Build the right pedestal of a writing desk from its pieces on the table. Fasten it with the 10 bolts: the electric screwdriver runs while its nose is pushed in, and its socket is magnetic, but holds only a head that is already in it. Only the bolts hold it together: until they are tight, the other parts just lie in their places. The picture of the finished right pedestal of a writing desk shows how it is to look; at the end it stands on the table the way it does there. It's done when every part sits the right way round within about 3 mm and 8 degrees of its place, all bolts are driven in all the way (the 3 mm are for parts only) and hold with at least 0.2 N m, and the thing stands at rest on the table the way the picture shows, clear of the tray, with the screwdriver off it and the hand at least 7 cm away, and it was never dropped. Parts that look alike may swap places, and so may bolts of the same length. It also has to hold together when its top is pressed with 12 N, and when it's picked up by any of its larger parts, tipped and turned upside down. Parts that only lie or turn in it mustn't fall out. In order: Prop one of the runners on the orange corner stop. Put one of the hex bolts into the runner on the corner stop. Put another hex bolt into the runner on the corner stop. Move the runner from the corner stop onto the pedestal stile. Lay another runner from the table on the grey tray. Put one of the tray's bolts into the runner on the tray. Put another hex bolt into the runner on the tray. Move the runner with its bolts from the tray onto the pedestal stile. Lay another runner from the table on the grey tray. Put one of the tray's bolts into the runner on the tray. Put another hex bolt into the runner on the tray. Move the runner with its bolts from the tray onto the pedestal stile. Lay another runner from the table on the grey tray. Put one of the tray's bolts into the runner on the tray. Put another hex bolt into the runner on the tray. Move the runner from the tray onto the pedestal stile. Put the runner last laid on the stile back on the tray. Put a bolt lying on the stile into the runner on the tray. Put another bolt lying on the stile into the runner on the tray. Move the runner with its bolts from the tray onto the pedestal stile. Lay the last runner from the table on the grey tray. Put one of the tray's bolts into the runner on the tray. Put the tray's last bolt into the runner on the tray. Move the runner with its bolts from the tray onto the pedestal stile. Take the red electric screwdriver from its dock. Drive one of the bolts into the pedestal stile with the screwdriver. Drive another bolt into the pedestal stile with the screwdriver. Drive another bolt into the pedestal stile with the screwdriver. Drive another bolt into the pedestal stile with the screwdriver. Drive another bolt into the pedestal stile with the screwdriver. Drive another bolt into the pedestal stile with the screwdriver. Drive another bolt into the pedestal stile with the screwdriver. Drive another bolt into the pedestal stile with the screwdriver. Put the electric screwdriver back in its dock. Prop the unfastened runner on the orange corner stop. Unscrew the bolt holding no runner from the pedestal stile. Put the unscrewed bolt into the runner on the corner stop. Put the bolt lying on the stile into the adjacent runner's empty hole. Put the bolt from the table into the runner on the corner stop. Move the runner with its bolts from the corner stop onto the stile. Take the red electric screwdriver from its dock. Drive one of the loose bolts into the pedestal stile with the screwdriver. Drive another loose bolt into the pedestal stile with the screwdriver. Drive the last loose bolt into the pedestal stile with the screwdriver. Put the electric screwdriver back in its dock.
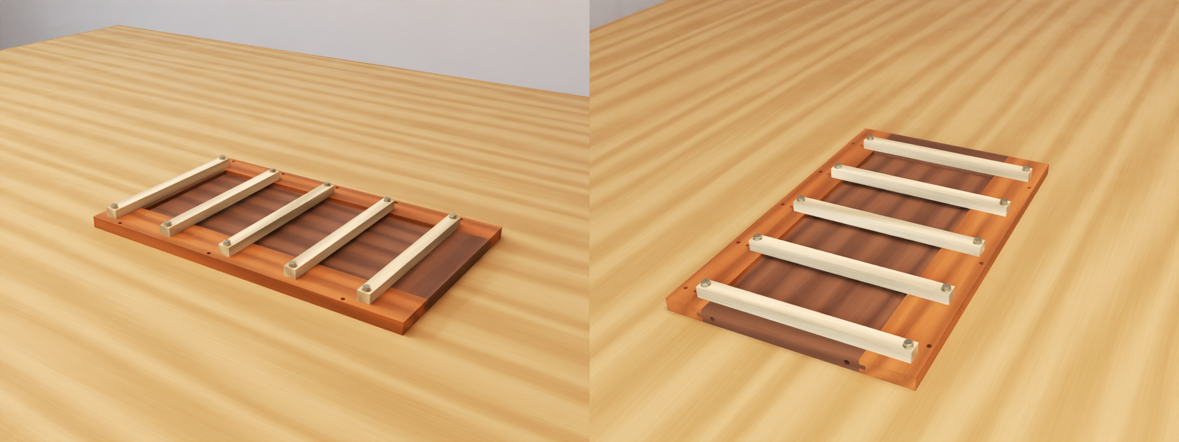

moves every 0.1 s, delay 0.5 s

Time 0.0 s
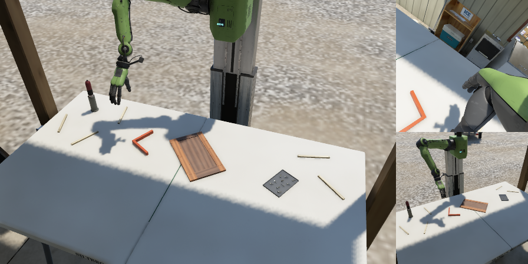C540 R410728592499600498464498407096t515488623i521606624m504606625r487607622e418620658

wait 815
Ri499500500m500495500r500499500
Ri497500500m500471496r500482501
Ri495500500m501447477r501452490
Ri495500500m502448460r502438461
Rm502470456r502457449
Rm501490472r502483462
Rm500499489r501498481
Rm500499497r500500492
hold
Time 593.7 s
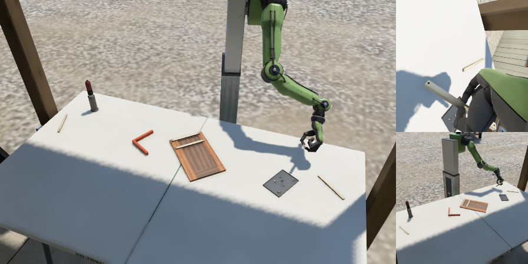C540 R628774543423556469558540429001t518534607i519556608m507544565r490543557e592702601

R492503497506489512500
R492503497506488512500
R492504497506488512500t500504498
R493504498506488511500
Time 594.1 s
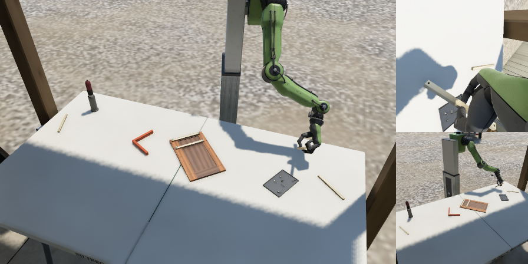C540 R624774541420544459560557444001t518534607i519556608m507544565r490543557e592702602

R494505498506489510500
R495505498505492508500t500503499
R497504499503494505500
R498502500
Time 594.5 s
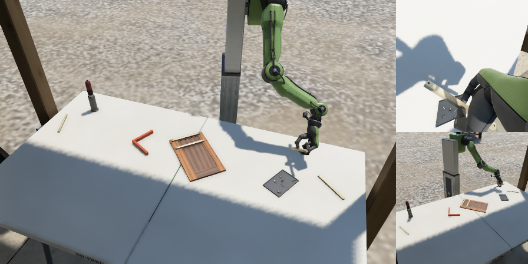C540 R621775539421533449556573460001t518534607i519556608m507544565r490543557e592703602

R499501501
R500500501500500500500
hold
hold
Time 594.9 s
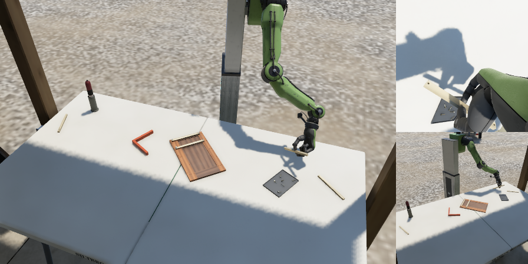C540 R618776538424527441550582473001t518535606i519556608m507544565r490543557e592703603

R500500500
hold
hold
hold
hold
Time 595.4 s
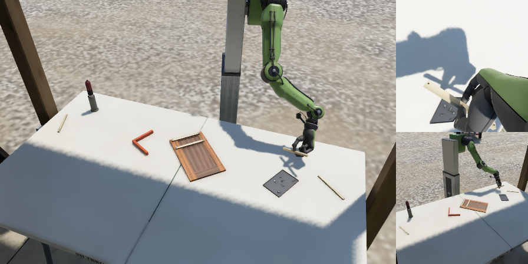C540 R618777538426526439549584476001t518535606i519556608m507544565r490543557e592704603

Rt501504498
hold
hold
Rt500503499
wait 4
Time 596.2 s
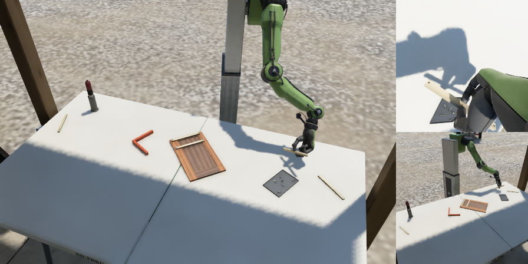C540 R618777538425526439549584476001t518535606i519556608m507544565r490543557e592704603

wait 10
Rt501504498i500497498
hold
hold
hold
Rt500503499
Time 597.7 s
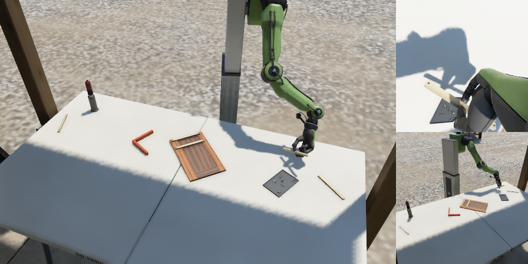C540 R618777538425526439549584476001t518534606i519556608m507544565r490543557e592704603

hold
hold
hold
hold
hold
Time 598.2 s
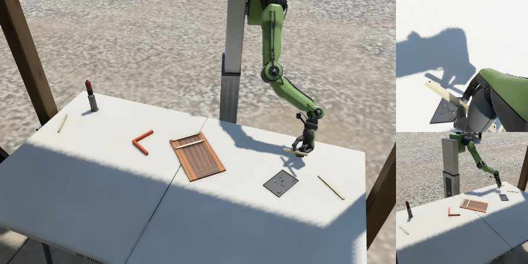C540 R618777538425526439549584476001t518535606i519557607m507544565r490543557e592704603

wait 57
Rt499503498
hold
hold
hold
hold
hold
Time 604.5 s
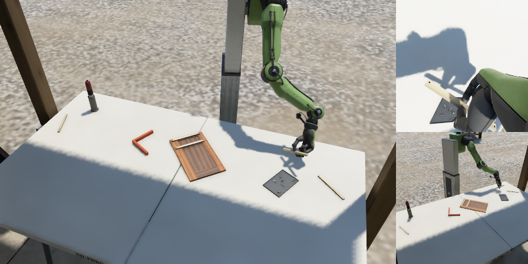C540 R618777538425526439549584476001t518535606i519557607m507544565r490543557e592704603

hold
hold
hold
Rt501503499
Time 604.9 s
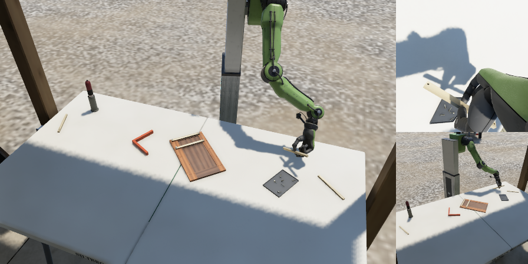C540 R618777538425526439549584476001t517535606i519557607m507544565r490543557e592704603

hold
hold
hold
hold
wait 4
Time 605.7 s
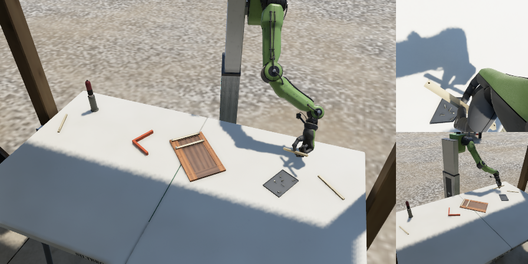C540 R618777538425526439549584476001t518535606i519557607m507544565r490543557e592704603

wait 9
R501500500500501499500
R503499500499503497500
R506499501497506494500
R508498501496508491500
R510498501495510489500
R510498500494512488500
R510497500494512487500
R511497500494512487500
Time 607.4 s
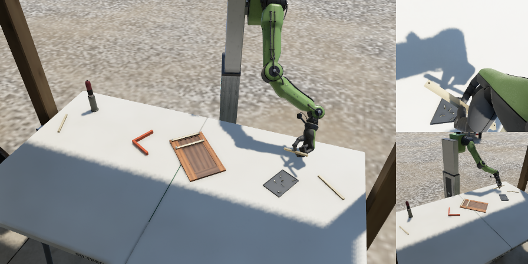C540 R619777538424529442552581472001t518535606i519557607m507544565r490543557e592704603

R511498500494512487500
R511498500495513488500
R511498500495513488500
R511498500495512487500
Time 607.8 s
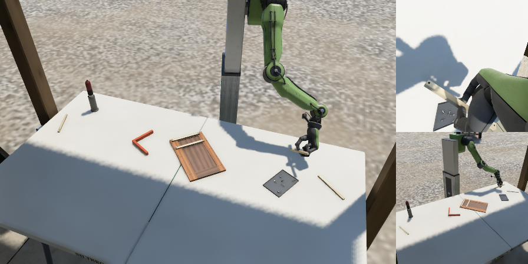C540 R623776539421538452559568456001t518535606i519557607m507544565r490543557e594703602

R510498499494512487500i501496498
R511498500495513488500
R511498500495513488500
R512498501495512488500
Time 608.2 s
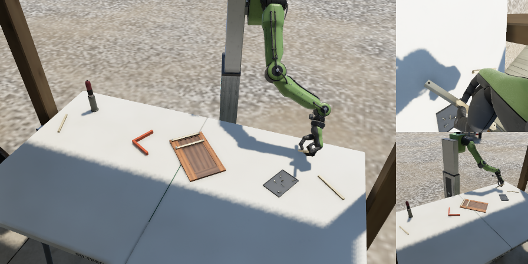C540 R628776539421550464561552440001t518535606i519557607m507544565r490543557e596703602

R511498500495512488500
R511498500495513487500
R511497500495513487500
R511497500495513488500
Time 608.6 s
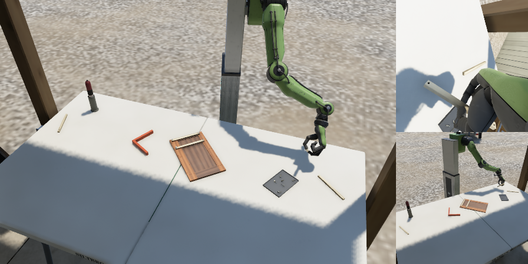C540 R633776539426562474556535425001t518534606i519556607m507544565r490543557e598702602

R511497500496513488500
R511497501496513488500
R511497501496513488500
R511498500496513488500
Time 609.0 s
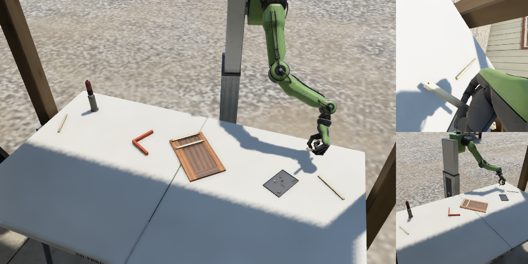C540 R638775539435574483545519413001t518534606i519556607m507544565r490543557e600702601

R510498500496513488500
R509498500496512489500
R508498499497509491500
R506498499498507493500
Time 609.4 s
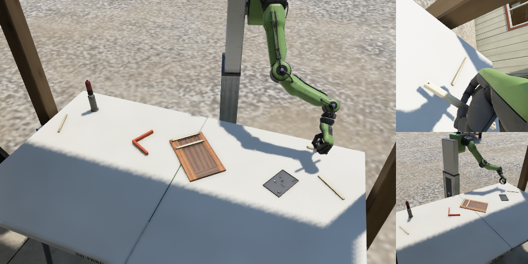C540 R644774540447584489529506405001t518534606i519556607m507544565r490543557e602702601

R504499500498504496500
R502499500499502498500
hold
hold
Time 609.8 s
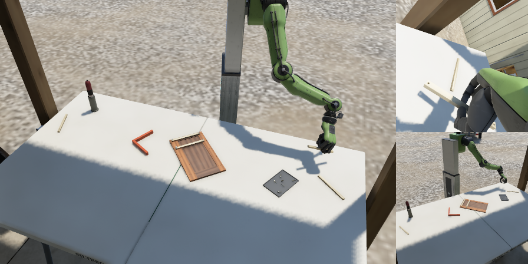C540 R648774540460591493512498401001t518534606i519556607m507544565r490543557e604702601

hold
hold
R499500500 B500500497
R495501498500501501500 B500500488
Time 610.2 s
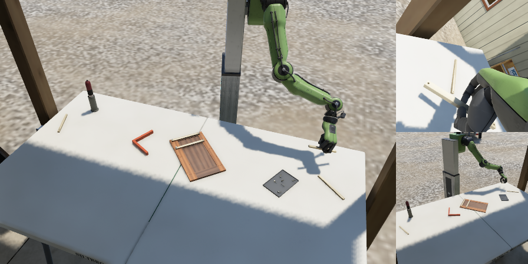C540 R649774539463593493508496400001t518534606i519556607m507544565r490543557e604702601

R488502495499502501500 B500500477
R481503492498504501500 B500500466
R477504491498505501500 B500500457
R477504492498505501500 B500500448
R479504494498504502500 B500500441
R480503495498503502500 B500500434
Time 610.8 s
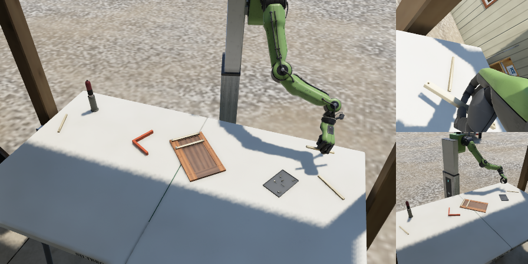C540 R642774536462592494503495400001t518534606i519556607m507544565r490543557e600701600

R481503497498503501500 B500500429
R484502498498503501500 B500500425
R487502499499502501500 B500500422
R490501500499502501500 B500500420
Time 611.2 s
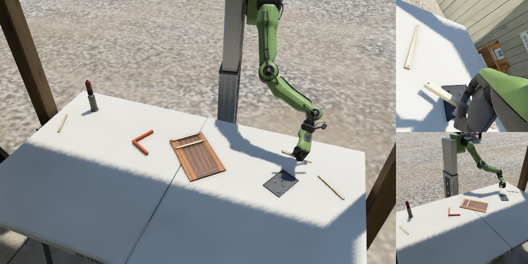C540 R606776527459591500481492402001t518534606i519556607m507544565r490543557e581701598

R494501501 B500500421
B500500423
R502499501 B500500426
R506498500500499500500 B500500431
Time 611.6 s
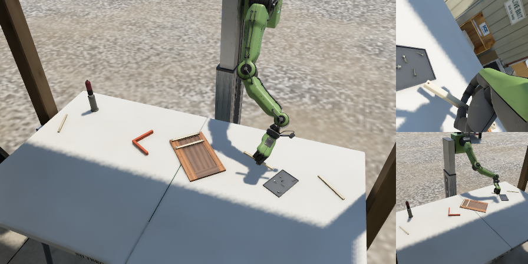C540 R558777526459591509456489411001t518534606i519556607m507544565r490543557e555700601

R510497498501498499500 B500500437
R513497496501498499500 B500500444
R515497494500497498500 B500500452
R517496493500496498500 B500500462
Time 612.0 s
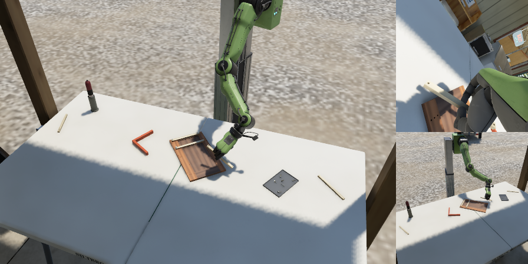C540 R516777537462590519436488424001t518535606i519556607m507544565r490543557e532700610

R520495491501496498500 B500500471
R521495490501496498500 B500500482
R522495489500496497500 B500500492
R523496489500495497500 B505500500
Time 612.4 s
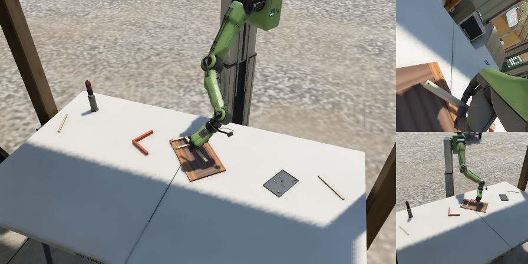C540 R493776549467591524426490434001t518535606i519556607m507544565r490543557e518700620

R520497491501496497500 B515500505
R516498492501497498500 B528500508
R513499492501497499500 B539500511
R510500493 B548501514
